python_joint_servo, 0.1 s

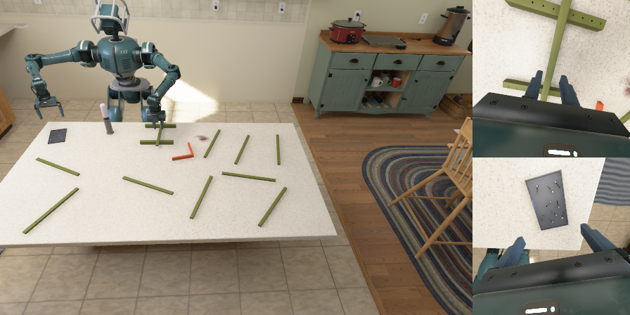R joints 94 58 -98 89 92 -85 16, 500 -345 132, 1 0 -100, 26 -97 0, 110. L joints 89 38 -101 60 98 -88 -158, 553 312 88, -17 0 -99, 0 100 1, 34. Torso joints 342. Base. Camera 2133 647 1150, -76 9 -64, 7 100 5
right.servo_j([1.633, 1.010, -1.713, 1.551, 1.604, -1.481, 0.273])
right.gripper.move(0.110)
left.servo_j([1.546, 0.660, -1.762, 1.052, 1.715, -1.541, -2.757])
left.gripper.move(0.034)
torso.move(0.342)
base.move(0.000, 0.000, 0.000)

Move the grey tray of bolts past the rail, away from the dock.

left.servo_j([1.559, 0.663, -1.755, 1.056, 1.716, -1.560, -2.757])
